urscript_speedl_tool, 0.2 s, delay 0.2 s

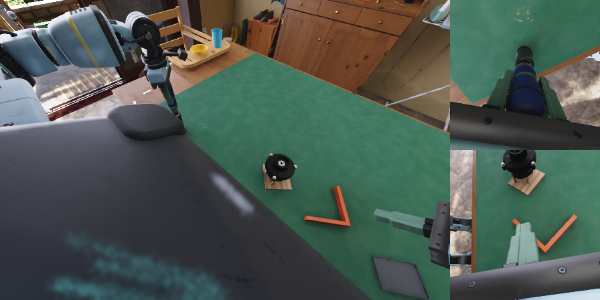R 360 386 87, -51 70 50, 70 1 71, 0. L -202 373 499, 6 100 1, 9 0 -100, 37. Head 45 55. Camera 562, 0 82 57, 100 0 0

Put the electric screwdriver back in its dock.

speedl(in_tool([0.000, 0.000, 0.000, 0.00, 0.00, 0.00]), a=5) # right
rq_move(255) # right
speedl(in_tool([-0.002, 0.000, 0.020, 0.00, 0.00, 0.00]), a=5) # left
rq_move(193) # left
set_head([0.00, 0.00])
